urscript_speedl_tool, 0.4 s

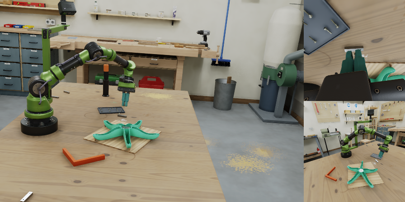R -115 562 1692, -5 93 -38, 99 0 -12, 6. Camera 626, 2 30 95, 100 -7 0

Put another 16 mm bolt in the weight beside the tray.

speedl(in_tool([0.001, 0.039, 0.039, 0.16, -0.75, 0.27]), a=5)
rq_move(255)
